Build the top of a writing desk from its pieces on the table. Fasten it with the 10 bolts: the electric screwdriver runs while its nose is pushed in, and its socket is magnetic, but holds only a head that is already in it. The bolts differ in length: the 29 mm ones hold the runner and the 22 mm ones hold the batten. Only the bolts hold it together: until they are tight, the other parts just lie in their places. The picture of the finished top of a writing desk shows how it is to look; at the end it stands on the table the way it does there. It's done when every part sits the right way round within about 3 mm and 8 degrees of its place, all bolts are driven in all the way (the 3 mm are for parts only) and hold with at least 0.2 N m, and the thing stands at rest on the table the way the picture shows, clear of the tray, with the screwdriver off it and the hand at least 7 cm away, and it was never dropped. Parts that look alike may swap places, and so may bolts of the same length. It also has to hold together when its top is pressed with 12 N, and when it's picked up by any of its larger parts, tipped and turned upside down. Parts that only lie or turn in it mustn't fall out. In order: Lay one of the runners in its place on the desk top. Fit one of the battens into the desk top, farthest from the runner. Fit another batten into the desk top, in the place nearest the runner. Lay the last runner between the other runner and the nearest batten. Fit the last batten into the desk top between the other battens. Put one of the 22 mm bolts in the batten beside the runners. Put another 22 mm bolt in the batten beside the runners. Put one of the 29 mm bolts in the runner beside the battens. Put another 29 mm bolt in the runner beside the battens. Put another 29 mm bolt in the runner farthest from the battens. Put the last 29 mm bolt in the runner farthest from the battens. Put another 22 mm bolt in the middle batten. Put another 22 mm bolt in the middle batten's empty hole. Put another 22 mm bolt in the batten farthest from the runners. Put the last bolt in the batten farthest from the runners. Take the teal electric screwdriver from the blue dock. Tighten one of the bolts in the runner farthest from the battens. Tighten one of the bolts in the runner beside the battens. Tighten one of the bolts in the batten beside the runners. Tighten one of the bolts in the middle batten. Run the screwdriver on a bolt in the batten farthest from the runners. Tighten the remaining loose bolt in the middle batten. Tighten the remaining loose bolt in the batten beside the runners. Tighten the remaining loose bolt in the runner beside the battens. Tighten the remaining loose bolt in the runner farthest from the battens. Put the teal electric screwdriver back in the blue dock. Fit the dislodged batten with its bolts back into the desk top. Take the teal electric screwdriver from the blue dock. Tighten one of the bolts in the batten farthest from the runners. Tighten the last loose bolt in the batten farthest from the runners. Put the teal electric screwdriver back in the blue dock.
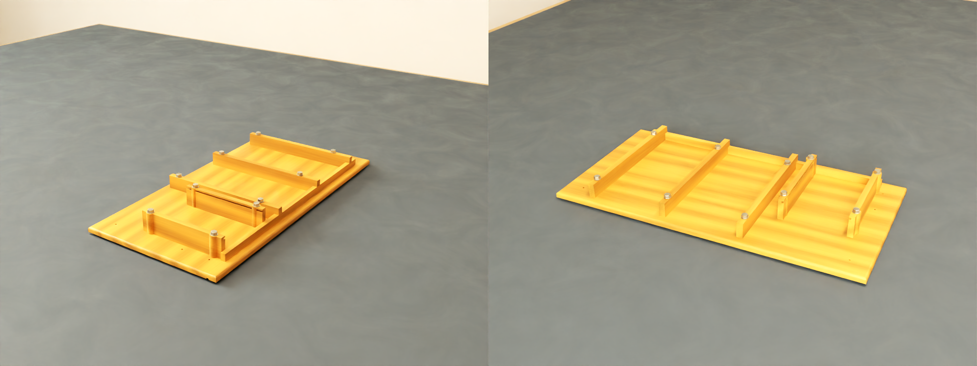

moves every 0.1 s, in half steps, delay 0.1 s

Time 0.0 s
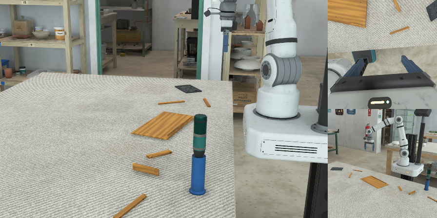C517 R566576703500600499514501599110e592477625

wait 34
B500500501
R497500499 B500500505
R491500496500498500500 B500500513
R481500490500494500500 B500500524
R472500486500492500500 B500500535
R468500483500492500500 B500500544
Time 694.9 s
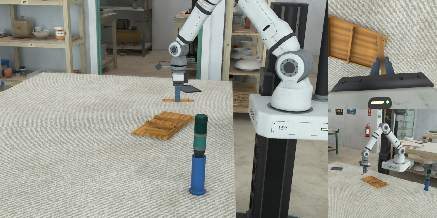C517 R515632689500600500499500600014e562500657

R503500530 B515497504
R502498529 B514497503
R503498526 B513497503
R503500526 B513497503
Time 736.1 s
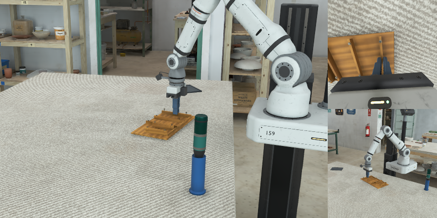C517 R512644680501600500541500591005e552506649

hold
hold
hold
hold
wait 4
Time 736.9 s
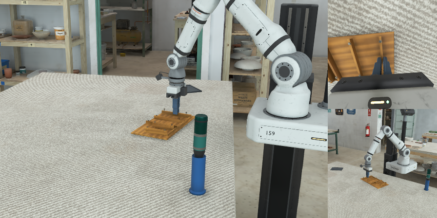C517 R512644680501600500541500591005e552506649

hold
hold
hold
hold
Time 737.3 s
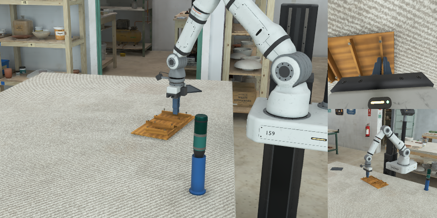C517 R512644680501600500541500591005e552506649

hold
hold
hold
hold
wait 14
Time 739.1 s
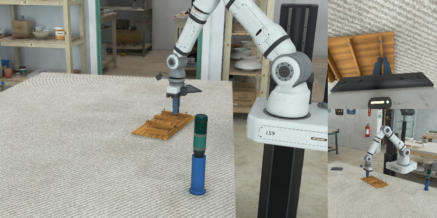C517 R512644680501600500541500591005e552506649

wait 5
R500500500500500500514
R500500500500500500507
hold
hold
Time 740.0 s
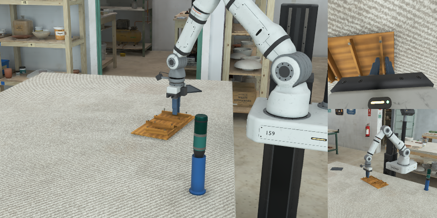C517 R512644680501600500541500591019e552506649

hold
hold
hold
R501492497
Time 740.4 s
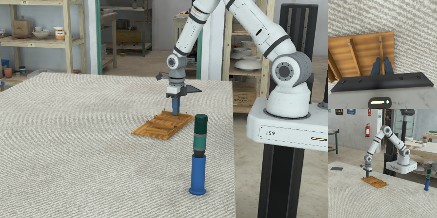C517 R512644680501600500541500591012e552506649

R501484497
R500478500
R498478501
R498482501
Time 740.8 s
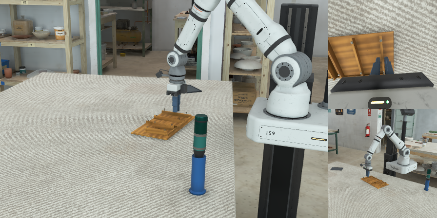C517 R512641680501600500541500591012e554504648

R500486500
R500486500
R503484496
R501478486
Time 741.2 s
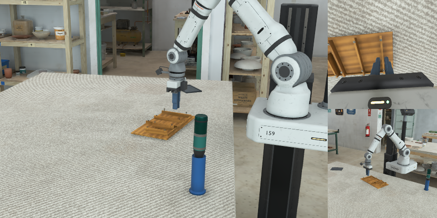C517 R512637680501600500541500591012e555502646

R501470470500500500540
R503466448500500500540
R506466428500500500540
R504468413500500500540
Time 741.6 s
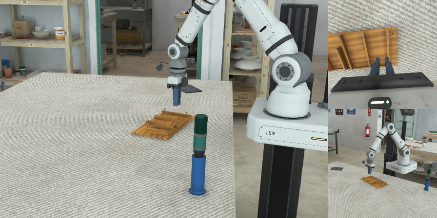C517 R513631672501600500541500591019e558497641

R504468404500502500538
R506468399
R505466397
R506464399
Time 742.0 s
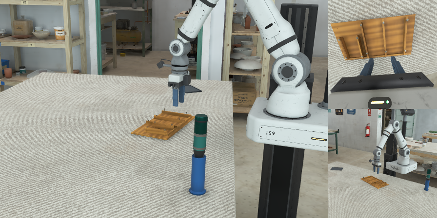C517 R514624651500600500542500591055e562489628

R507464398
R509466397
R511470396
R509472397
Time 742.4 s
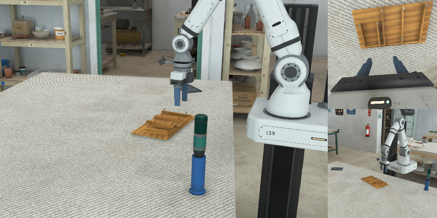C517 R515617629500600501542499591062e569483615

R509472397
R507472398
R507474398
R507472398
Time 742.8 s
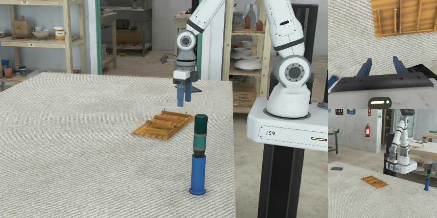C517 R518610605500600501542499591062e578479603

R507470398
R505468401497502499500
R503468402
R503468398
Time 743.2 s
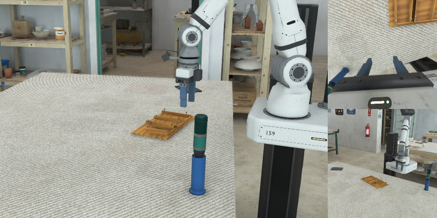C517 R519605586500600500542500591062e582477598

R504470392
R509470392
R510472394
R508470395
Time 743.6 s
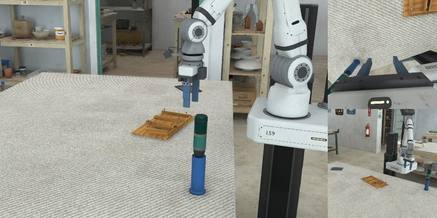C517 R521598564500600500542500591062e586477593

R504470395
R504470395
R505470397
R507470398
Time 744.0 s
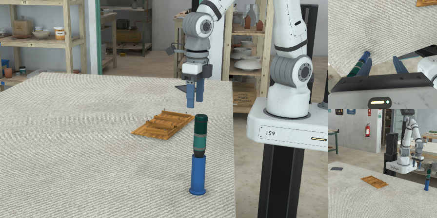C517 R522591540500600500542500591062e585478585

R508472399500502500500
R508474404
R505476415
R502484433
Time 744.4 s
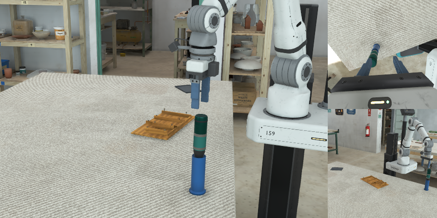C517 R524586520500600501543499590062e583480577

R500492454
R498500476
R500504491
hold
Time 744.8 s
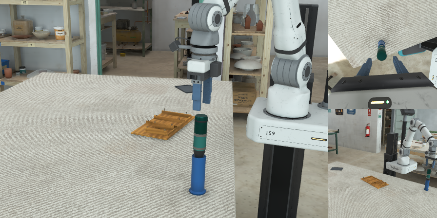C517 R524585513500600501543499590062e582482574

hold
R500500500
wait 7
R500504500
R498510501
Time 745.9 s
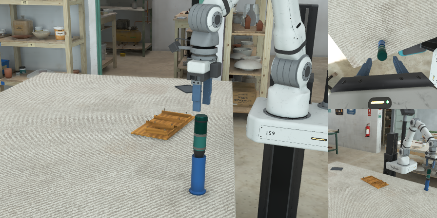C517 R524585513500600500543500590062e582482573

R498524501
R497536502
R497550502
R496564500
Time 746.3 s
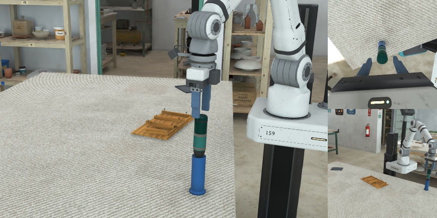C517 R523591513500600500543500590062e580483572

R497570499
R499572498
R499562498
R499548498
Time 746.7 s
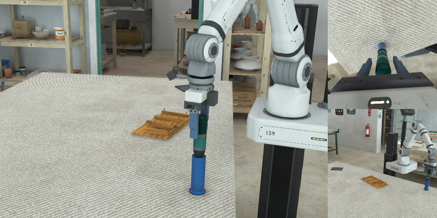C517 R523608513500600500543499590062e573488565

R499532498
R500520500
R500510500
R501506502
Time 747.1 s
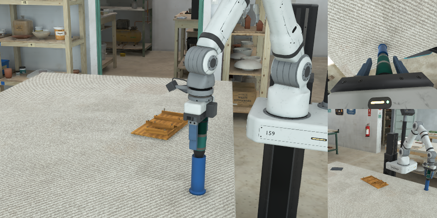C517 R522612513500600500543500590062e571489563

R501506502500500500460
R501506502500500500460
R501506502500500500460
hold
R501506502500500500460
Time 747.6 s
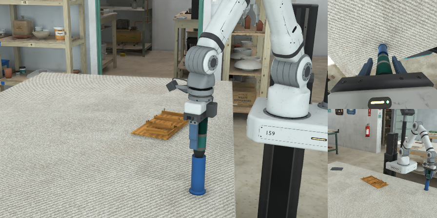C517 R522612513500600500543500590048e571489563

R501506502501500497460
R499506498499500498464
R499506498500500500500
hold
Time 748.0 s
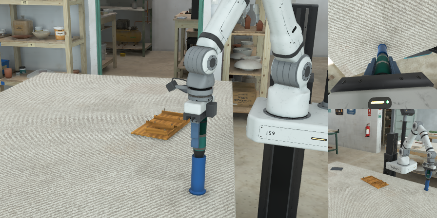C517 R522612513501600500543500590035e571489563

hold
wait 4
R500504500
R500498500
R498480501
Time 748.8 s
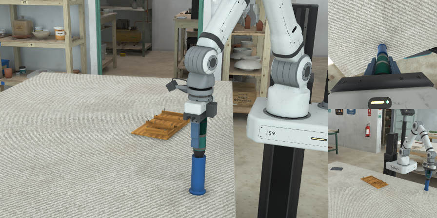C517 R522612513500600500543500590035e571489563

R494454501
R497424502
R501408502
R501400502
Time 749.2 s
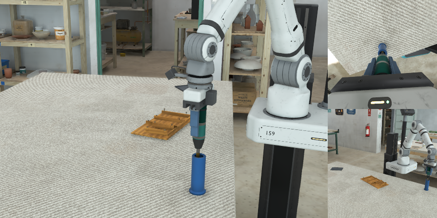C517 R522599513500600500543500590035e576485569

R499398503
R499412519
R501434543
R502460570
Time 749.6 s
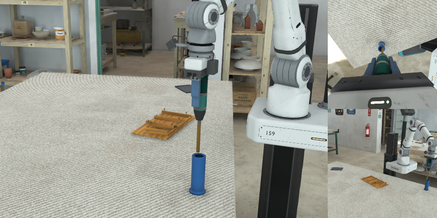C517 R522581518500600500543500590035e583480577

R500480591
R500492603
R497494607
R497494602
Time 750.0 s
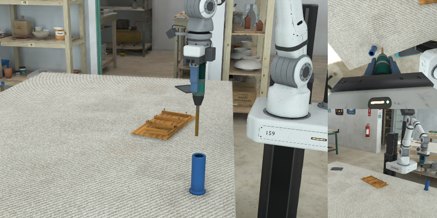C517 R522578536500600499543500590035e588477586

R497496593
R498496574
R500498553
R502498529
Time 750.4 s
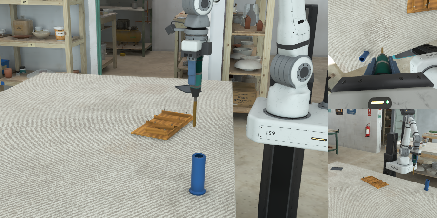C517 R521578553500600499543500590035e594475594

R501498511
hold
R500498500
hold
hold
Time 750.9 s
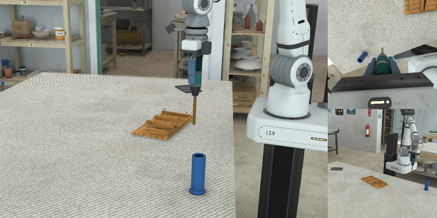C517 R522578556500600500543500590035e596475595

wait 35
R499502507
R502508520
R503518535
R503530551
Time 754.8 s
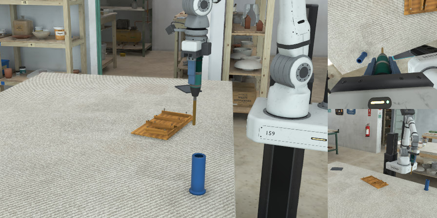C517 R522580559500600500543500590035e596475596

R503538563
R500538571
R500538573
R501540572
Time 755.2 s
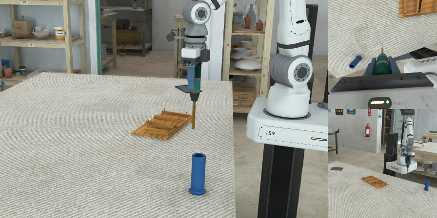C517 R522588572500600499543500590035e595475598

R500538571
R500528573
R498518579
R500510587
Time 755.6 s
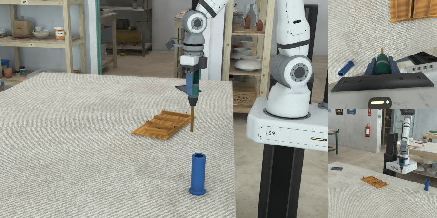C517 R522595586500600499543500590035e593475599

R502504590
R503502592
R503502592
R500502596
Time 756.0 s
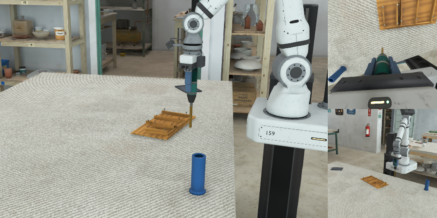C517 R522597607500600499543501590035e592475604

R498502595
R496504596
R497504593
R499500592
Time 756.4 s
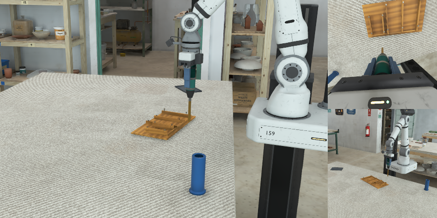C517 R522598627500600499543501590035e588476609

R498500591
R497504589
R497506589
R498504591
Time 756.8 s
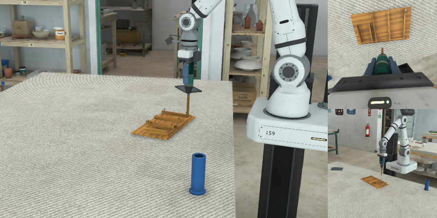C517 R522600646500600499543500590035e584478616

R498502591
R500500591
R502500586
R502502574
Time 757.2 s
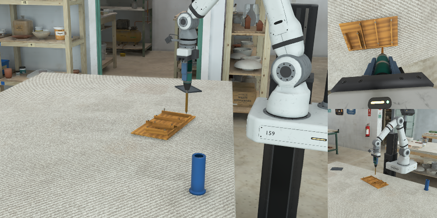C517 R522600663500600499543500590035e580480623

R501502555
R501502531
R501500513
hold
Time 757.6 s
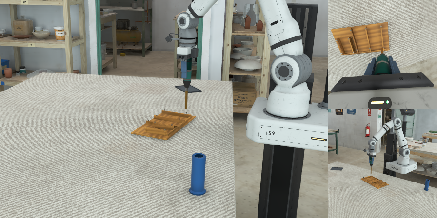C517 R522601675500600500543500590035e578483629

hold
hold
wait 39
R502502499
R502506499
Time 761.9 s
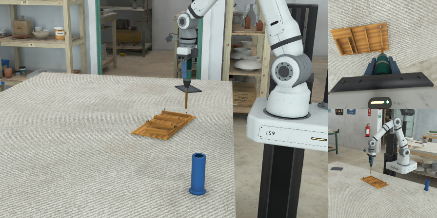C517 R522602675500600500543500590035e577483629

R502508499
R502508499
R502506499
R502504499
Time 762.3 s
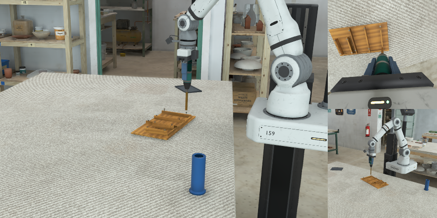C517 R522604675501600500543500590035e577483630

R500502500
R500502500
hold
hold
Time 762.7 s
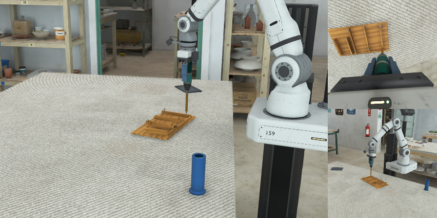C517 R522605675500600500543500590035e576483630

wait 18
R501498502
hold
R500500500
hold
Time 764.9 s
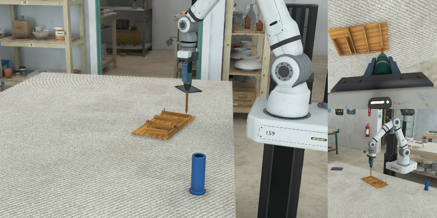C517 R523605675500600500543500590035e576484630

R502500499
R502500499
R500500500
hold
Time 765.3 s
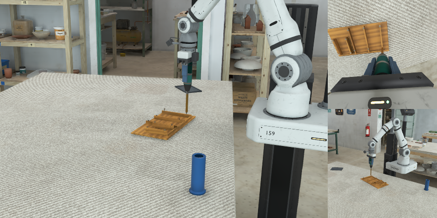C517 R523606675500600500543500590035e576484631

hold
hold
hold
hold
